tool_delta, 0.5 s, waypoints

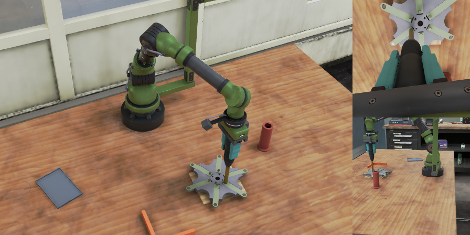R 197 1102 1048, 0 100 0, -45 0 90, 36. Camera 1290, 2 68 74, 100 -3 0

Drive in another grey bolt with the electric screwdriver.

R500500505500500499490
